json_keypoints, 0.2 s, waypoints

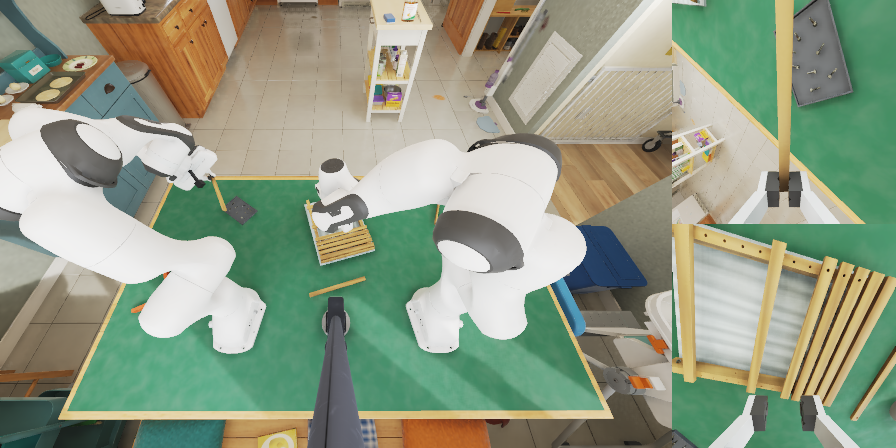R 373 2 904, 0 -3 -100, -86 -50 1, 27. L 574 547 914, 20 -45 -87, -46 74 -49, 7. Head 0 60. Camera -93 0 1656, 50 0 -87, 0 -100 0
{"right": {"points": [372.6, 5.6, 1024.1, 392.8, 14.0, 903.8, 352.3, -9.6, 904.5]}, "left": {"points": [550.2, 601.4, 1017.9, 567.4, 556.7, 907.1, 579.8, 536.9, 920.2]}, "head": [-0.001, 1.048]}

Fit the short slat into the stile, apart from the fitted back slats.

{"right": {"points": [396.7, 15.6, 1060.0, 413.1, 29.3, 939.6, 379.2, -3.1, 940.4]}, "left": {"points": [549.8, 563.9, 1024.2, 573.2, 504.3, 922.2, 581.6, 490.6, 934.1]}, "head": [-0.002, 1.049]}
